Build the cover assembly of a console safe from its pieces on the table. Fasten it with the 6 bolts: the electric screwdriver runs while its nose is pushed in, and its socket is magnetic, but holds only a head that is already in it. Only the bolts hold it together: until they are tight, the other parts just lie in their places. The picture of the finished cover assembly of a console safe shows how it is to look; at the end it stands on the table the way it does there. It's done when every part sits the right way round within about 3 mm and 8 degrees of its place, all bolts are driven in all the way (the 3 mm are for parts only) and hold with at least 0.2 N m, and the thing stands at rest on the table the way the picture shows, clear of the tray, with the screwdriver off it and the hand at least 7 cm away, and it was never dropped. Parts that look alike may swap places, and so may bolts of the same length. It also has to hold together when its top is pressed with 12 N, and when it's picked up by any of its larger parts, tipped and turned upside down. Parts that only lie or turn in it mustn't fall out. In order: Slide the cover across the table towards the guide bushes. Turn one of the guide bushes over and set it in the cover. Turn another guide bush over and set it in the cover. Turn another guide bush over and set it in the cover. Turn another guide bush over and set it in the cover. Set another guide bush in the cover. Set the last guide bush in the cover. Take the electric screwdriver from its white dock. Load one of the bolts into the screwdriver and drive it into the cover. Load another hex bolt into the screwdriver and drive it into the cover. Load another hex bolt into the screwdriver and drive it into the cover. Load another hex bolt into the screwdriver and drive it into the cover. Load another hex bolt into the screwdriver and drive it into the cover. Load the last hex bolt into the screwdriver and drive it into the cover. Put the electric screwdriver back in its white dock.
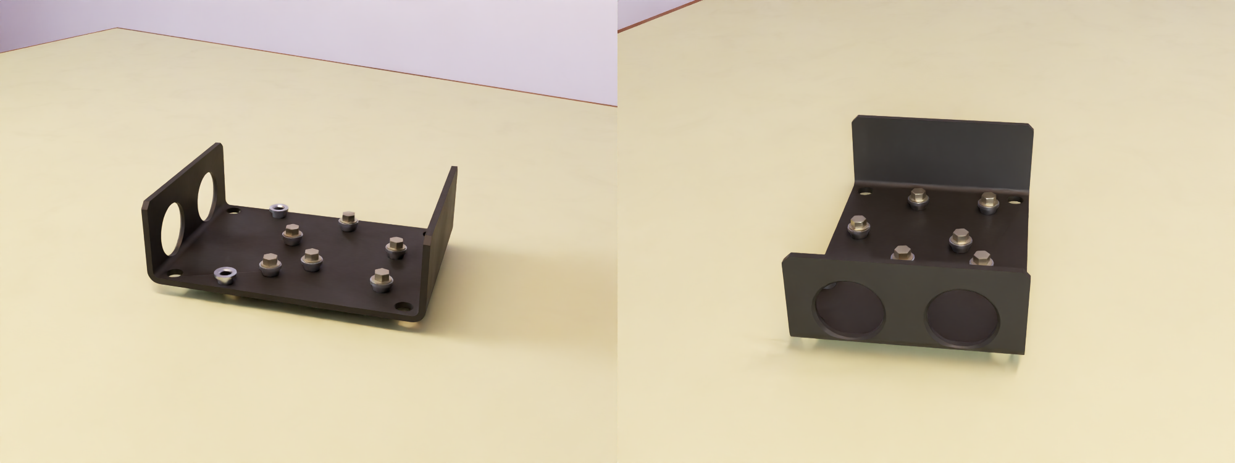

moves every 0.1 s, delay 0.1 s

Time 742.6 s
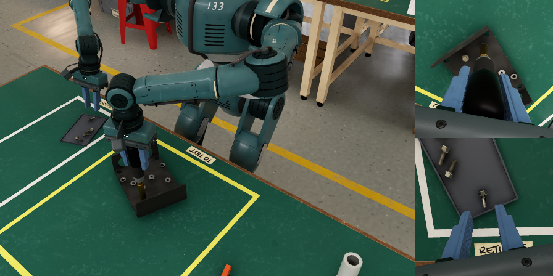C540 R400707527492598480414503552030e390627610 L454674432497600496405498530036e530609430

hold
hold
hold
hold
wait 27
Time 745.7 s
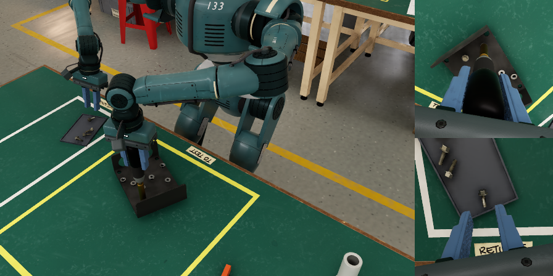C540 R400707527492598480414503552030e390627610 L454674432497600496405498530036e530609430

L500504501
L500505501
hold
L500505500
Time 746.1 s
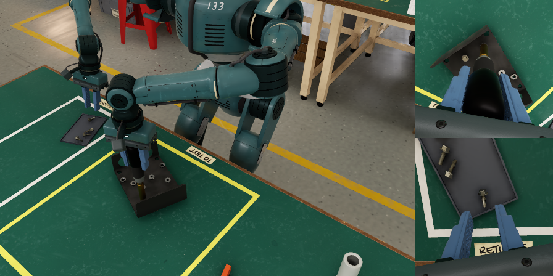C540 R400707527492598480414503552030e390627610 L454674432497600496405498530036e529609430

hold
hold
L500504501
hold
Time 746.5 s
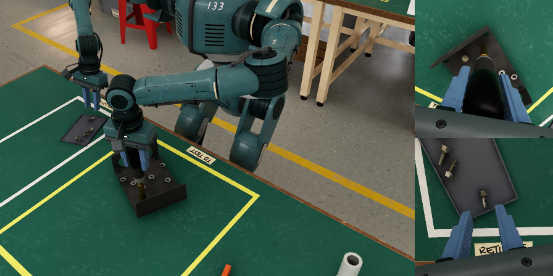C540 R400707527492598480414503552030e390627610 L454674432497600496405498530036e529609430

hold
R500501500500500500480 L500505500
R499502500
R499504499 L500505501
